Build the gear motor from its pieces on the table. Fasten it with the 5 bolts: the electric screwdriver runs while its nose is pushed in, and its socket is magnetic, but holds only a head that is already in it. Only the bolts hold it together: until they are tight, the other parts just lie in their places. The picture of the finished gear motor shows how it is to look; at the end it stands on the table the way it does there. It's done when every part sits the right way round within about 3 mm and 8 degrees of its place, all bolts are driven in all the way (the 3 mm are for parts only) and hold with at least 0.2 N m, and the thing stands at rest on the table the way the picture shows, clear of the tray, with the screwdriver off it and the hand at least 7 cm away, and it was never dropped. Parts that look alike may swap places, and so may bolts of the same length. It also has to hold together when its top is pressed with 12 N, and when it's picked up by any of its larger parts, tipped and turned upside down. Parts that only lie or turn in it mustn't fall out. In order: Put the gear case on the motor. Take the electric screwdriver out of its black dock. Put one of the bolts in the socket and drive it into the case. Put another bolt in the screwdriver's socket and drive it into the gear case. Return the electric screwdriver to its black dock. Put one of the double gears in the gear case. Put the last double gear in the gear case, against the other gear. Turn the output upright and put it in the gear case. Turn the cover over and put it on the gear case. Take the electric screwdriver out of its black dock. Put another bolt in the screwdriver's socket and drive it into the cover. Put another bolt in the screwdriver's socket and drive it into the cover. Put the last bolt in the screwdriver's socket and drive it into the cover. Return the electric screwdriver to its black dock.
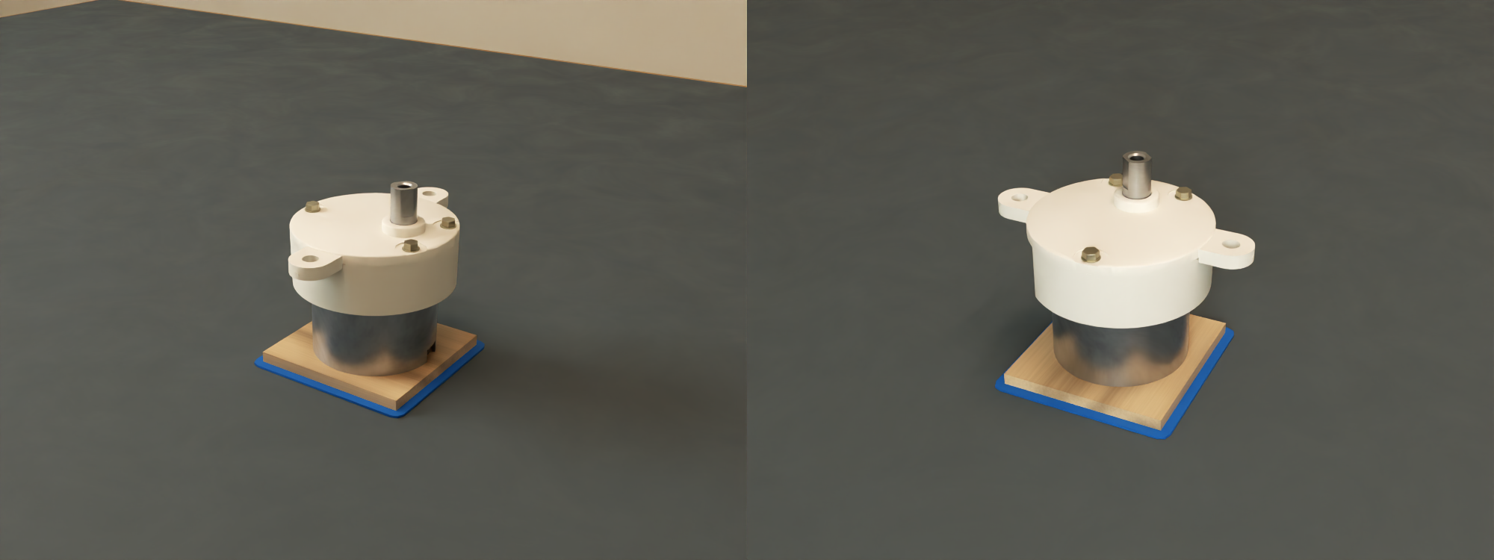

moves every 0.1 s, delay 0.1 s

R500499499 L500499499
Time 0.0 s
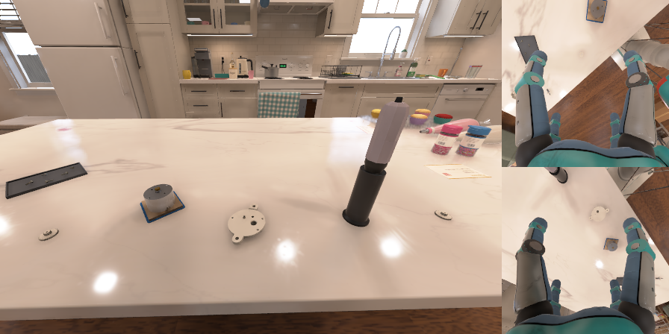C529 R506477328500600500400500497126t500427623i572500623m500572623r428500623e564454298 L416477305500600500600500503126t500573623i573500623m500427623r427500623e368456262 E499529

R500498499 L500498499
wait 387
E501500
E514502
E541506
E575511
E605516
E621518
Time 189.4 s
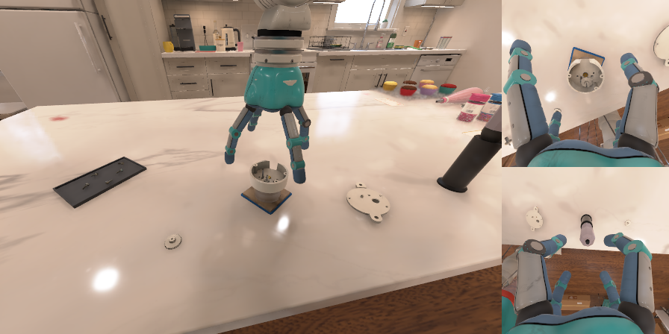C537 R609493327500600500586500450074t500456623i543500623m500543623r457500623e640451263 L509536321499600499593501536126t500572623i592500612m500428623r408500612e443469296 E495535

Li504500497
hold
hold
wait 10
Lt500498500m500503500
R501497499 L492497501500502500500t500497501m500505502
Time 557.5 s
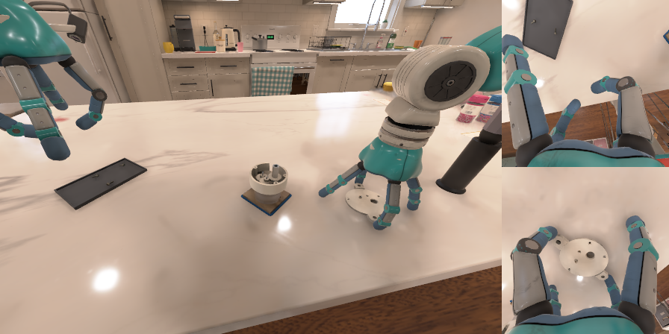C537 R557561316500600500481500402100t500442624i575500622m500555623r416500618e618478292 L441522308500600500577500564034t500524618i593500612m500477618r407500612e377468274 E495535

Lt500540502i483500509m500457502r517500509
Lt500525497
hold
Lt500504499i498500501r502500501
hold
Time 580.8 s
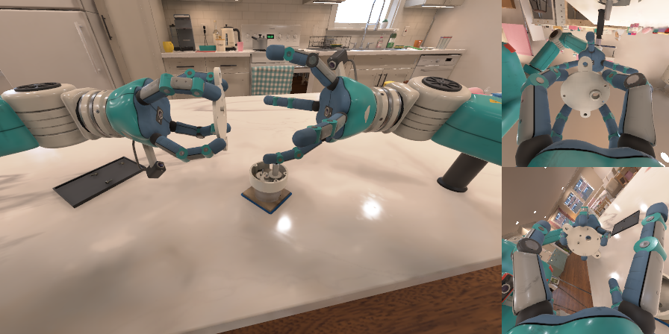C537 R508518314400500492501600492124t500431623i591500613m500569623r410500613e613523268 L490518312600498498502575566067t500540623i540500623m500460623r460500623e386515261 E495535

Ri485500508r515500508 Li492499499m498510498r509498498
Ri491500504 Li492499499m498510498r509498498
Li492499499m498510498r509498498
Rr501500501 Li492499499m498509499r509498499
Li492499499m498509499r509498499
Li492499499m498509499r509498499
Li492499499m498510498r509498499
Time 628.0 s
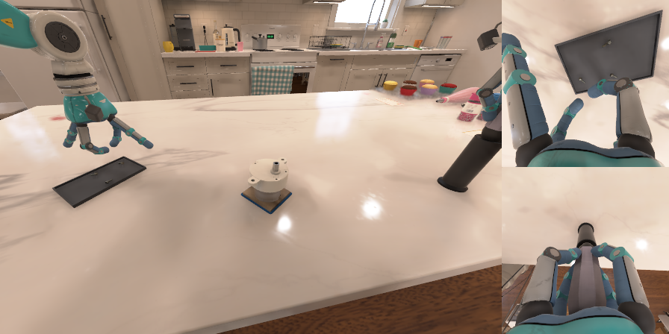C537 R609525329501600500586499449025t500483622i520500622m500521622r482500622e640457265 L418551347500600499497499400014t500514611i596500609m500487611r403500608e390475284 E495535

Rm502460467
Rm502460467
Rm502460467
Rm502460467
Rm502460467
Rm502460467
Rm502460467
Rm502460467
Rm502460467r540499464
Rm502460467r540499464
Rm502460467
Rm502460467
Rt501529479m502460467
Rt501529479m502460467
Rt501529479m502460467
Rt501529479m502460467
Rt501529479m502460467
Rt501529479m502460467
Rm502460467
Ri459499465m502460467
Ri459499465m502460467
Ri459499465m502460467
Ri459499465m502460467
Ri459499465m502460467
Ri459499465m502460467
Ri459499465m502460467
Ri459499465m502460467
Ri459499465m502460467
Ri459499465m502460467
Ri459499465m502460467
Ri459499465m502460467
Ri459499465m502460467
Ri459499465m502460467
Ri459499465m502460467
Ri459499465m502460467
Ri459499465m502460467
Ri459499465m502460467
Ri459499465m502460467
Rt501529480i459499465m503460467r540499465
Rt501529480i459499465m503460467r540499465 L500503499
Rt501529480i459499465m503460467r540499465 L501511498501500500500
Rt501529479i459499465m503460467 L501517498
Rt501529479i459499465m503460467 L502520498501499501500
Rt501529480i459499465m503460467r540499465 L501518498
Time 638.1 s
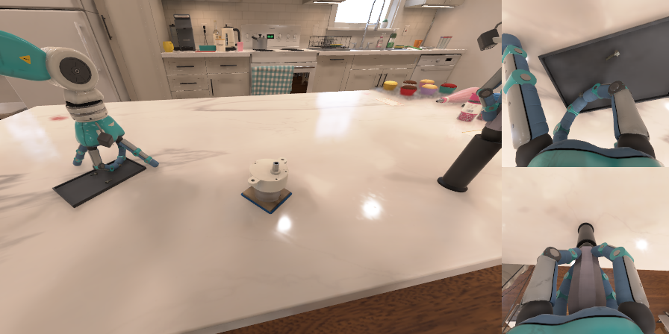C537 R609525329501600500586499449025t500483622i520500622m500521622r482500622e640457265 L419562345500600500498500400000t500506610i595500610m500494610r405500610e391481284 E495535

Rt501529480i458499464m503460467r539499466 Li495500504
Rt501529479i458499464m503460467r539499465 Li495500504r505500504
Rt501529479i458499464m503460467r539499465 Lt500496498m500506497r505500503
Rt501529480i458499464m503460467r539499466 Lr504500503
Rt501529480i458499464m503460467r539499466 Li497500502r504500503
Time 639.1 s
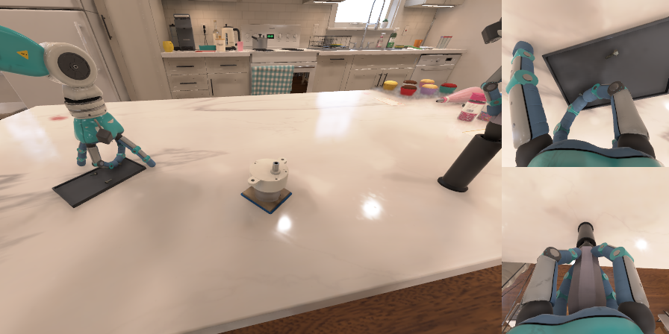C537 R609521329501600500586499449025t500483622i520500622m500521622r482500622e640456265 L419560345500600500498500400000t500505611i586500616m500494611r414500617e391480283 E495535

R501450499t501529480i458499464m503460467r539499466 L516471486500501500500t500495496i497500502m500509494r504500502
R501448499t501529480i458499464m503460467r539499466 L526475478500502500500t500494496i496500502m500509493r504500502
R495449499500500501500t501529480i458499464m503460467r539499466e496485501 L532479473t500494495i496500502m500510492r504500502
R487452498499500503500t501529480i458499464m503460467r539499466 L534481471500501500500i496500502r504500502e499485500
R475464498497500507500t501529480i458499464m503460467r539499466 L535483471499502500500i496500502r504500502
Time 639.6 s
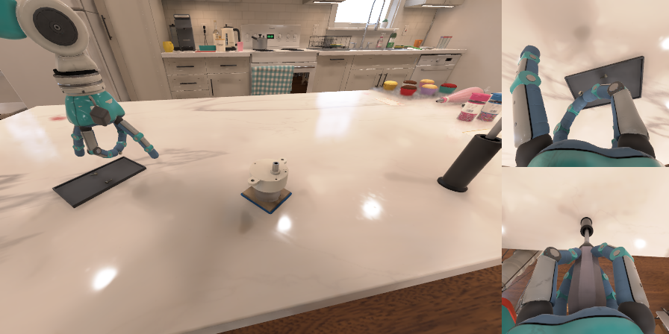C537 R606494329499600500586501449025t500483622i520500622m500521622r482500622e639448264 L433546333499600501496501400000t500505611i580500620m500494611r421500620e387470282 E495535

R461481499496500512500t501529480i458499464m503460467r539499466 L535483472i496500502
R453492500495500514500t501529480i458499464m503460467r539499466 L536484471500501499500
R450494501494500515500t501529480i458499464m503460467r539499466 L537482470500502499500r502500501
R449494501494500515500t501529480i458499464m503460467r539499466 L537483469
R449495501495500515500t501529480i458499464m503460467r539499466 L538483471500502500500
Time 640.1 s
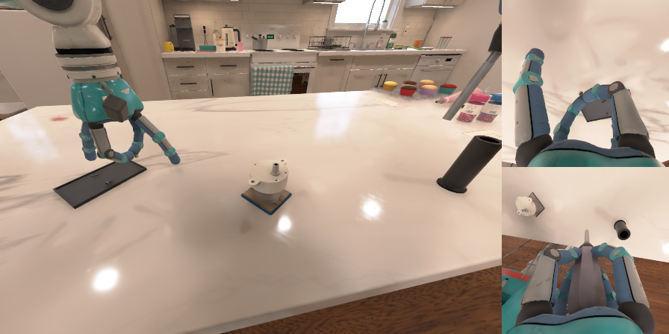C537 R584489329477597491584516449025t500483622i520500622m500521622r482500622e635449272 L451540319500600501493501400000t500505611i576500622m500494611r424500622e390467284 E495535

R450496501495500515500t501529480i458499464m503460467r539499466 L533485475500502496500
R452496501495500515500t501529480i458499464m503460467r539499466 L526488480500501491500
R452495502495500515500t501529480i458499464m503460467r539499466 L517493487501500486500
R451495501495500515500t501529480i458499464m503460467r539499466e485509518 L509496494501500483500e480506488
R450496500494500515500t501529480i458499464m503460467r539499466 L503498499501500482500
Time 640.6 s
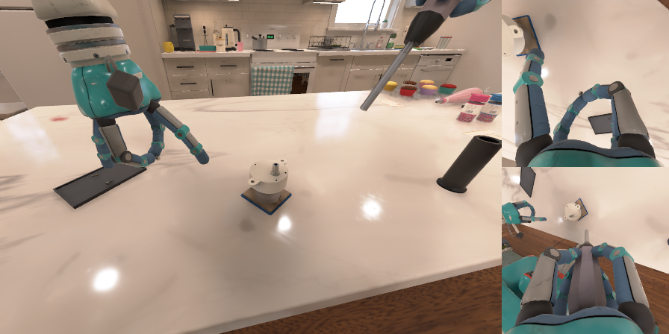C537 R554488330449584481577535446025t500483622i520500622m500521622r482500622e626456284 L466534309518598502492503400000t500505611i576500622m500494611r425500622e389467284 E495535

R450495500494500515500t501529480i458499464m503460467r539499466 L502498500501500481500
R451495500495500515500t501529480i458499464m503460467r539499466 L503498500502500482500
R450498498496500514500t501529480i458499464m503460467r539499466 L503499499502500482500
R453504495496500511500t501529479i458499463m503460467r539499466 L503500500502500482500
R458511493498500508500t501529479i458499463m503460467r539499466 L502500500502500483500
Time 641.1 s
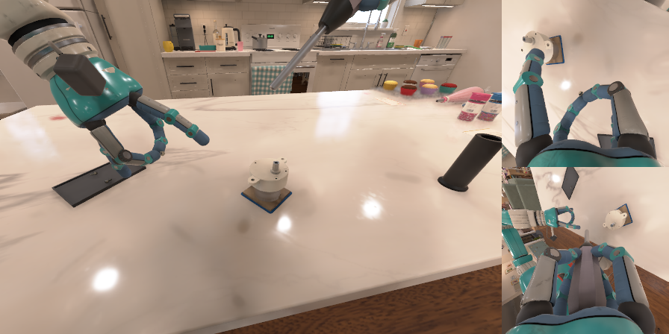C537 R529486330431568474567547443025t500483622i520500622m500521622r482500622e618461293 L468533310547588504493508401000t500505610i576500622m500494611r425500622e380471277 E495535

R468515492499500504500t501529479i458499463m503460467r539499466 L502499500501500486500
R479513493t501529480i458499464m503460467r539499466e492506505 L502499499501500489500
R488507495t501529480i458499464m503460467r539499466 L502499499501500493500
Rt501529479i458499463m503460467r539499466 L501499499
R500499498t501529479i458499463m504460467r539499466 L501499499500500499500
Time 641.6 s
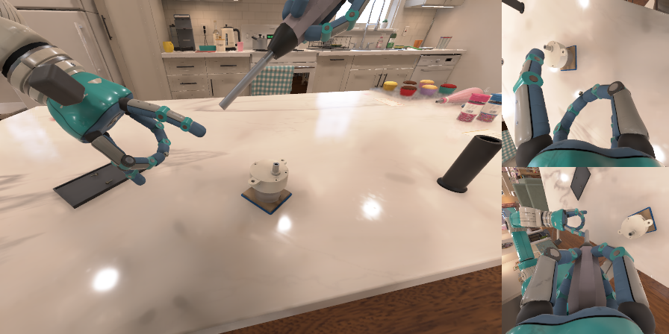C537 R516494327428564473565549442025t500483622i520500622m500521622r482500622e611467297 L469534310564577506495511401000t500505610i576500622m500494611r425500622e374479270 E495535

Rt501529479i458499463m504460467r539499466
R501497499500500501500t501529479i458499463m504460467r539499466 L500498499
Rt501529479i458499463m504460467r539499466
Rt501529479i458499463m504460467r539499466
R500498499t501529479i458499463m504460467r539499466
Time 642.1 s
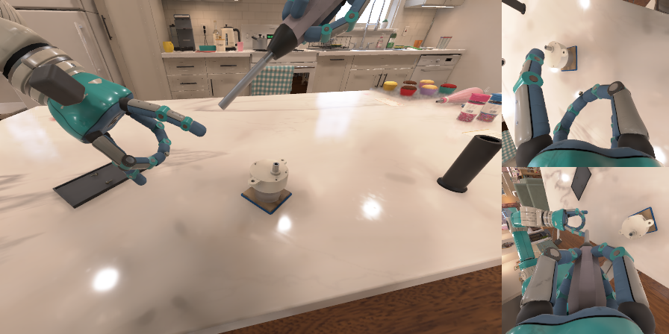C537 R516494327427563473565549442025t500483622i520500622m500521622r482500622e612467297 L469534310564577506495511401000t500505610i576500622m500494611r425500622e374479270 E495535

Rt501529479i458499463m504460467r539499466
Rt501529479i458499463m504460467r539499466
Rt501529479i458499463m504460467r539499466
Rt501529479i458499463m504460467r539499466
Rt501529479i458499463m504460467r539499466
Rt501529479i458499463m504460467r539499466
Rt501529479i458499463m504460467r539499466
Rt501529479i458499463m504460467r539499466
Rt501529479i458499463m504460467r539499466
Rt501529479i458499463m504460467r539499466
Rt501529479i458499463m504460467r539499466
Rt501529479i458499463m504460467r539499466
Rt501529479i458499463m504460467r539499466
Rt501529479i458499463m504460467r539499466
Rt501529479i458499463m504460467r539499466
Rt501529480i458499463m504460467r538499467
Rt501529480i458499463m504460467r538499467
Rt501529480i458499463m504460467r538499467
Rt501529480i458499463m504460467r538499467
Rt501529480i458499463m504460467r538499467
Rt501529480i458499463m504460467r538499467
Rt501529480i458499463m504460467r538499467
Rt501529480i458499463m504460467r538499467 Lt500494496
Rt501529480i458499463m504460467r538499467
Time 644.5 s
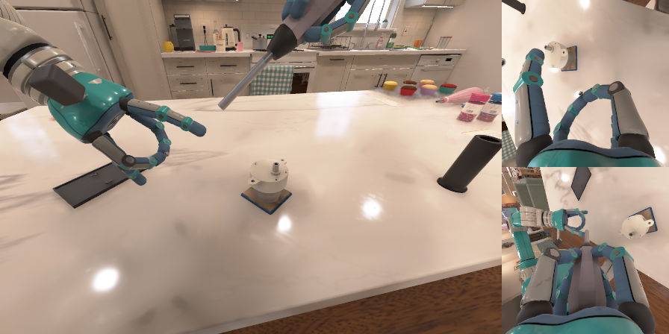C537 R516493327427563473565549442025t500483622i520500622m500521622r482500622e612467297 L469534310564577506495511401000t500505611i576500622m500494611r425500622e374479270 E495535

Rt501529480i458499463m504460467r538499467 Lm500511492
Rt501529480i458499463m504460467r538499467
Rt501529480i458499463m504460467r538499467
Rt501529480i458499463m504460467r538499467 Lt500494495
Rt501529480i458499463m504460467r538499467
Rt501529480i458499463m504460467r538499467
Rt501529480i458499463m504460467r538498467
Rt501529480i458499463m504460467r538498467
Rt501529480i458499463m504460467r538498467 Lm500511491
Rt501529480i458499463m504460467r538498467
Rt501529480i458499463m504460467r538498467
Rt501529480i458499463m504460467r538498467
Rt501529480i458499463m504460467r538498467
Rt501529480i458499463m504460467r538498467
Rt501529480i458499463m504460467r538498467
Rt501529480i458499463m504460467r538498467
Rt501529480i458499463m504460467r538498467
Rt501529480i458499463m504460467r538498467
Rt501529480i458499463m504460467r538498467
Rt501529480i458499463m504460467r538498467
Rt501529480i458499463m504460467r538498467
Rt501529480i458499463m504460467r538498467
Rt501529480i458499463m504460467r538498467
Rt501529480i458499463m504460467r538498467
Rt501529480i458499463m504460467r538498467
Rt501529480i458499463m504460467r538498467
Rt501529480i458499463m504460467r538498467
Rt501529480i458499463m504460467r538498467
Rt501529480i458499463m504460467r538498467
Rt501529480i458499463m504460467r538498467
Rt501529480i458499463m504460467r538498467
Rt501529480i458499463m504460467r538498467
Rt501529480i458499463m504460467r538498467
Rt501529480i458499463m504460467r538498467
Rt501529480i458499463m504460467r538498467
Rt501529479i458499463m504460467r538498467
Rt501529479i458499463m504460467r538498467
Rt501529480i458499463m504460467r538498467
Rt501529480i458499463m504460467r538498467
Rt501529480i458499463m504460467r538498467
Rt501529479i458499463m504460467r538498467
Rt501529479i458499463m504460467r538498467
Rt501529480i458498463m504460467r538498468
Rt501529480i458498463m504460467r538498468
Rt501529480i458498463m504460467r538498468
R498499498498502499500t501529480i458498463m504460467r538498468
R493502497494506497500t501529480i458498463m504460467r538498468
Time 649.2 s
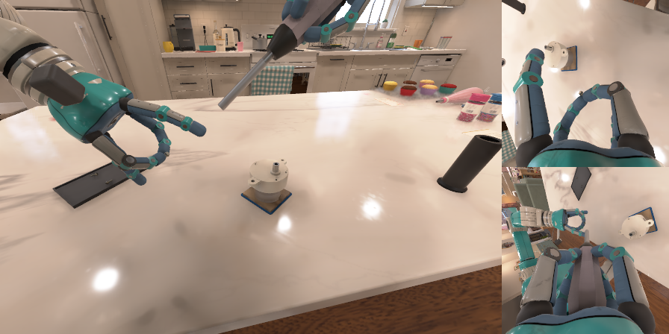C537 R516494327427563473564549441025t500483622i520500622m500521622r482500622e612467297 L469534310564577506495511401000t500505611i576500622m500495611r425500622e374479270 E495535

R486507495490510496500t501529480i458498463m504460467r538498468
R481510493485513495500t501529480i458498463m504460467r538498468
R478513492483515494500t501529480i458498463m504460467r538498468
R476514492484515493500t501529480i458498463m504461467r538498468
R478514492488511495500t501529480i458498463m504461467r538498468
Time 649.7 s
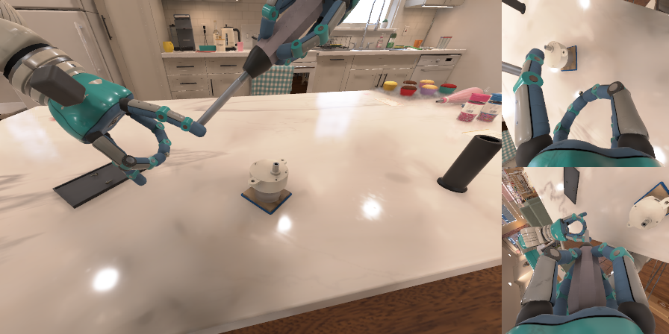C537 R507500324427563473553526419025t500483622i520500622m500521622r482500622e608467299 L469534310564577506495511401000t500505611i576500622m500495611r425500622e374479270 E495535

R483511492493506498500t501529479i458498463m504461467r538498467
R487509493t501529479i458498463m504461467r538498467
R489507494t501529479i458498463m504461467r538498467
R492505495t501529480i458498464m504461468r538498468
Rt501529480i458498464m504461468r538498468
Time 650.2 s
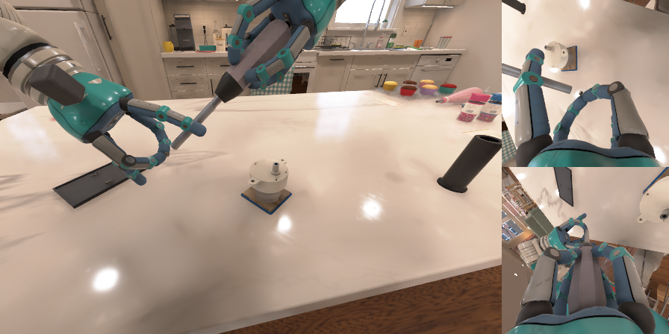C537 R498507321427563473547517413025t500483622i520500622m500521622r482500622e601469302 L469534310564577506495511401000t500505611i576500622m500495611r425500622e374479270 E495535

Rt501529479i458498463m504461467r538498467 L500498499
Rt501529480i458498463m504461468r538498468
Rt501529479i458498463m504461467r538498467
Rt501529480i458498464m504461468r538498468 Lm500511490
Rt501529480i458498464m504461468r538498468
Rt501529479i458498463m505461467r538498467
Rt501529480i458498463m505461468r538498468
Rt501529480i458498464m505461468r538498468
Rt501529480i458498464m505461468r538498468
Rt501529480i458498463m505461468r538498468
Rt501529480i458498463m505461468r538498468
Rt501529479i458498463m505461467r538498468
Rt501529480i458498464m505461468r538498468
Rt501529480i458498464m505461468r538498468
Rt501529480i458498463m505461468r538498468
Rt501529480i458498463m505461468r538498468
Rt501529479i458498463m505461467r538498468
Rt501529479i458498463m505461467r538498468
Rt501529480i458498464m505461468r538498468
Rt501529480i458498464m505461468r538498468
Rt501529480i458498463m505461468r538498468
Rt501529480i458498463m505461468r538498468
Rt501529479i458498463m505461467r538498468
Rt501529479i458498463m505461467r538498468
Rt501529479i458498463m505461467r538498468
Rt501529479i458498463m505461467r538498468
Rt501529479i458498463m505461467r538498468
Rt501529479i458498463m505461467r538498468
Rt501529479i458498463m505461467r538498468
Rt501529479i458498463m505461467r538498468
Rt501529479i458498463m505461467r538498468
Rt501529479i458498463m505461467r538498468
Rt501529479i458498463m505461467r538498468 Lt500494496
Rt501529479i458498463m505461467r538498468
Rt501529479i458498463m505461467r537498468
Rt501529479i458498463m505461468r537498468
Rt501529479i458498463m505461467r537498468
Rt501529479i458498463m505461467r537498468
Rt501529480i458498464m505461468r537498469
Rt501529480i458498464m505461468r537498469
Rt501529479i458498463m505461468r537498468
Rt501529479i458498463m505461468r537498468
Rt501529479i458498463m505461468r537498468
Rt501529480i458498464m505461468r537498469
Rt501529480i458498464m505461468r537498469
Rt501529479i458498463m505461468r537498468
Rt501529480i458498463m505461468r537498469
Rt501529479i458498463m505461468r537498468
Rt501529479i458498463m505461468r537498468
Rt501529480i458498464m505461468r537498469
Rt501529480i458498464m505461468r537498469
Rt501529479i458498463m505461468r537498468
Rt501529480i458498463m505461468r537498469
Rt501529479i458498463m505461468r537498469
Rt501529479i458498463m505461468r537498469
Rt501529479i458498463m505461468r537498469
Rt501529479i458498463m505461468r537498469
Rt501529479i458498463m505461468r537498469
Rt501529479i458498463m505461468r537498469
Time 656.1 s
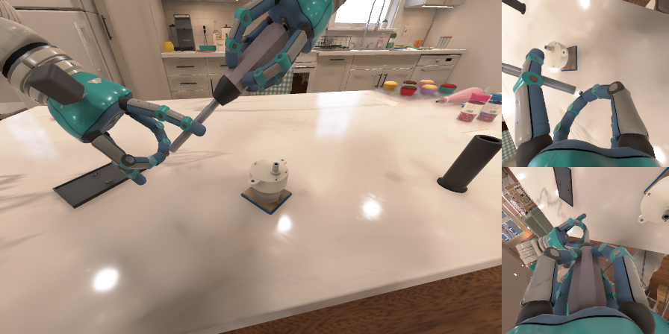C537 R498507321427563473547517413025t500483622i520500622m500521622r482500622e601470302 L469534310564577506495511401000t500505611i576500622m500495611r425500622e374479270 E495535

Rt501529479i458498463m505461468r537498469
Rt501529479i458498463m505461468r537498469
Rt501529479i458498463m505461468r537498469
Rt501529479i458498463m505461468r537498469
Rt501529479i458498463m505461468r537498469
Rt501529479i458498463m505461468r537498469
Rt501529479i458498463m505461468r537498469
Rt501529479i458498463m505461468r537498469
Rt501529479i458498463m505461468r537498469
Rt501529479i458498463m505461468r537498469
Rt501529479i458498463m505461468r537498469
Rt502529479i458498463m505461468r537498469
Rt502529479i458498463m505461468r537498469
Rt502529479i458498463m505461468r537498469
Rt502529479i458498463m505461468r537498469
Rt502529479i458498463m505461468r537498469
Rt502529479i458498463m505461468r537498469
Rt502529479i458498463m505461468r537498469
Rt502529479i458498463m505461468r537498469
R498498499t502529479i458498463m505461468r537498469
R496499500t502529479i458498463m505461468r537498469
R496499500t502529479i458498463m505461468r537498469
R498499499t502529479i458498463m505461468r537498469 L500499499
R499499499t502529479i458498463m505461468r537498469
Rt502529479i458498463m505461468r537498469
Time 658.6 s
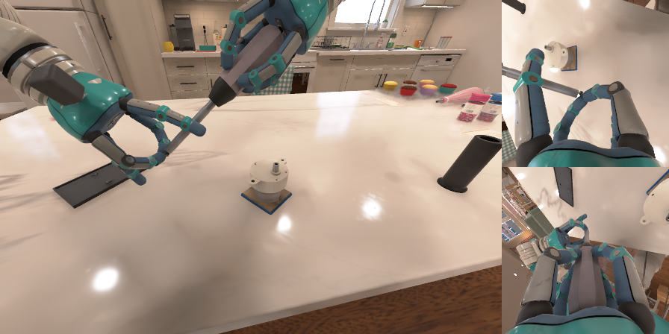C537 R496507321427563473547517413025t500483622i520500622m500521622r482500622e600470303 L469534310564577506495511401000t500505611i576500622m500495611r425500622e374479270 E495535

R500499499t502529479i458498463m505461468r537498469
Rt502529479i458498463m505461468r537498469 L500498499
R501498498t502529479i458498463m506461468r537498469
R500498497t502529479i458498463m506461468r537498469
R500498497t502529479i458498463m506461468r537498469
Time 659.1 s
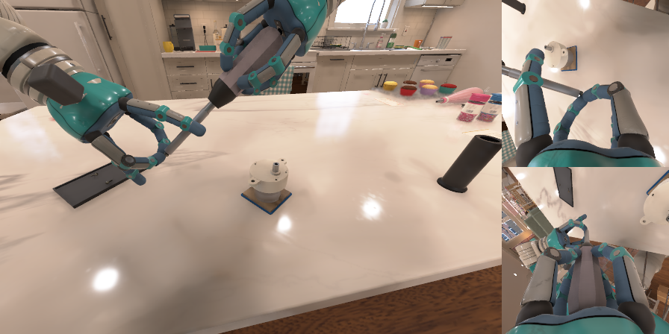C537 R496508320427563473547517413025t500483622i520500622m500521622r482500622e600470303 L469534310564577506495511401000t500505611i576500622m500495611r425500622e374479270 E495535

Rt502529479i458498463m506461468r537498469
R500498498t502529479i458498463m506461468r537498469
R500498498t502529479i458498463m506461468r537498469
Rt502529479i458498463m506461468r537498469 L500498499499499500500
R501498499t502529479i458498463m506461468r537498469 L500498499497497500500
Rt502529479i458498463m506461468r537498469 L500498499496495500500
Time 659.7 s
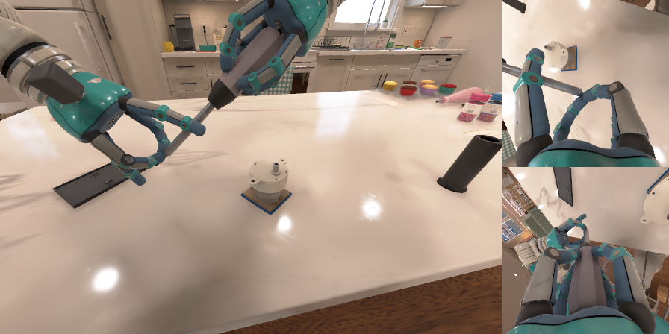C537 R496508320427563473547517413025t500483622i520500622m500521622r482500622e600470303 L469534310564577505497509400000t500505611i576500622m500495611r425500622e374479270 E495535

R500499499t502529479i458498463m506461468r537498469 L501499499495494500500
R499499500t502529479i458498463m506461468r537498469 L501499499495494499500
Rt502529479i458498463m506461468r537498469 L500499499495494499500
Rt502529479i458498463m506461468r537498469 L500498499496495500500t500495496
R499498499t502529479i458498463m506461468r537498469 L501498499498497500500
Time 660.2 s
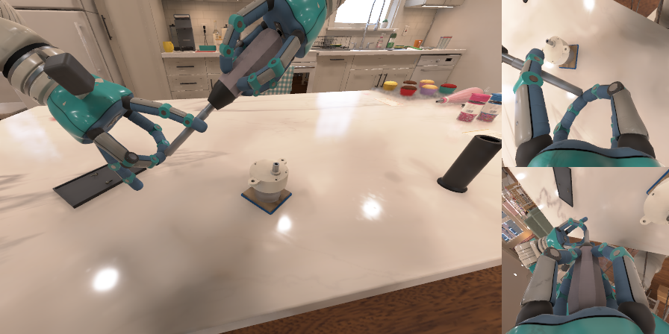C537 R496508320427563473547517413025t500483622i520500622m500521622r482500622e600470303 L469534310564577505507501400000t500505611i576500622m500494611r425500622e374479270 E495535

Rt502529479i458498463m506461468r537498469 L501498499499498500500
Rt502529479i458498463m506461468r537498469
Rt502529479i458498463m506461468r537498469
Rt502529479i458498463m506461468r537498469
Rt502529479i458498463m506461468r537498469
Rt502529479i458498463m506461468r537498469
Rt502529479i458498463m506461468r537498469
Rt502529479i458498463m506461468r537498469
Rt502529479i458498463m506461468r537498469
Rt502529479i458498463m506461468r537498469
Rt502529479i458498463m506461468r537498469
Rt502529479i458498463m506461468r537498469
Rt502529479i458498463m506461468r537497469
Rt502529479i458498463m506461468r537497469
Rt502529479i458498463m506461468r537497469
Rt502529479i458498463m506461468r537497469
Rt502529479i458498463m506461468r537497469
Rt502529479i458498463m506461468r537497469
Rt502529479i458498463m506461468r537497469
Rt502529479i458498463m506461468r537497469
Rt502529479i458498464m506461469r537497470
Rt502529479i458498464m506461469r536497470
Rt502529479i458498463m506461469r536497470
Rt502529479i458498463m506461468r536497470
Rt502529479i458498463m506461469r536497470
Rt502529479i458498463m506461468r536497470
Rt502529479i458498463m506461468r536497470
Rt502529479i458498463m506461468r536497470
Rt502529479i458498463m506461469r536497470
Rt502529479i458498463m506461469r536497470
Rt502529479i458498463m506461468r536497470
Rt502529479i458498463m506461468r536497470
Rt502529479i458498463m506461468r536497470
Rt502529479i458498463m506461469r536497470
Rt502529479i458498463m506461469r536497470
Rt502529479i458498463m506461468r536497470
Rt502529479i458498463m506461468r536497470
Rt502529479i458498463m506461468r536497470
Rt502529479i458498463m506461469r536497470
Rt502529479i458498463m506461469r536497470
Rt502529479i458498463m506461468r536497470
Rt502529479i458498463m506461468r536497470
Rt502529479i458498463m506461469r536497470 L501499499t500497498m500507495
Rt502529479i458498463m506461469r536497470 Lt500499500m500501500
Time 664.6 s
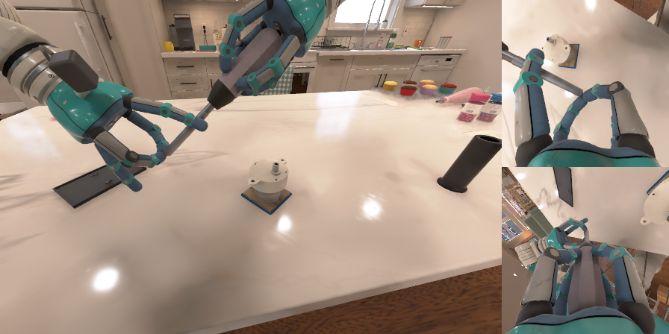C537 R496508320427563473547517413025t500483622i520500622m500521622r482500622e600470303 L469534310564577506510499401000t500505611i576500622m500495611r425500622e374478270 E495535

Rt502529479i458498463m506461468r536497470 Lt500501500m500499500
Rt502529479i458498464m506461469r536497470 Lt500503500m500497500
Rt502529479i458498464m506461469r536497470 Lt500504499m500496499
R500498499t502529479i458498463m506461469r536497470 Lt500504500m500495500
Rt502529479i458498462m506461468r536497470 Lt500503500i501500499r499500499
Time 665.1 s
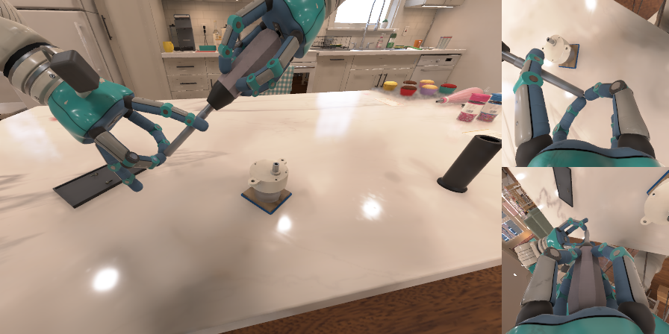C537 R496508320428564473547517413025t500483622i520500622m500521622r482500622e600470303 L470534310564577506510499400003t500509611i576500622m500492611r425500622e374479270 E495535

Rt502529479i458498463m506461469r536497470 Li511500494r489500494
Rt502529479i458498463m506461469r536497470 L497495499t500502500i514500492r488500494
Rt502529479i458498463m506461469r536497470 L493489498i514500492m500499500r489500493
Rt502529479i458498463m506461469r536497470 L486481498499499500500t500502500i510500492m500498500r489500492
Rt502529479i458498463m506461469r536497470 L478474499497497500500i507500494r491500493
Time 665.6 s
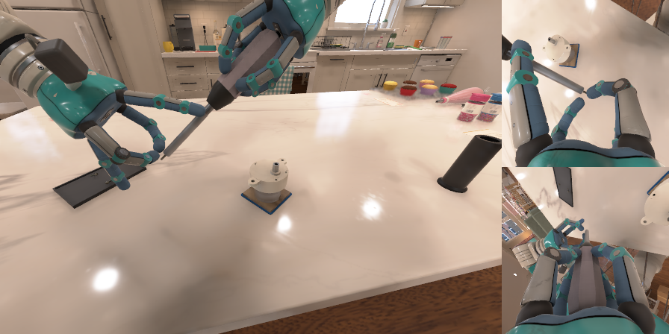C537 R496508320427563473547517413025t500483622i520500622m500521622r482500622e600470303 L467531310564577506510499401010t500512611i590500614m500488611r413500615e373477269 E495535

Rt502529479i458498463m506461469r536497470 L475474500492491501500i505500496
Rt502529479i458498463m506461469r536497470 L479483502485482503500r496500497
R501497499501500498500t502529479i458498463m506462469r536497470 L485494503481475504500
R501496500503499496500t502529479i458498463m506462469r536497470 L489499504480473504500e501488501
R502493501506497493500t502529479i458498463m506461469r536497470 L490501505480473503500
